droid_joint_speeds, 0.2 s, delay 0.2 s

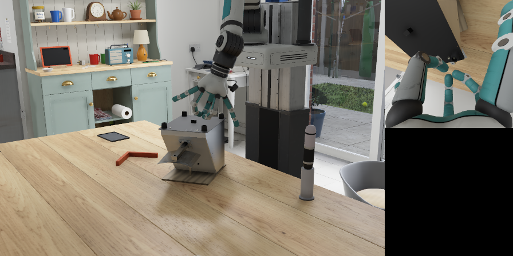R joints -42 38 111 -41 34 33, 497 271 236, 29 -23 -93, 72 70 5, 14, tips 0 -15 132, 112 -37 129, 9 12 133, -9 12 132, -112 -36 130. Torso joints 835. Base. Camera 1339 1481 571, -54 -81 -24, -83 56 -2

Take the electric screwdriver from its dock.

[0.36, 0.12, -0.33, 1.40, 0.32, -1.70, 0.91, 0.000, 0.000, 0.000, 0.000, 0.000, 0.000, 0.000, 0.000, 0.000, 0.000, 0.000, 0.000, 0.000, 0.000, 0.000, 0.000, 0.000, 0.000, 0.00]
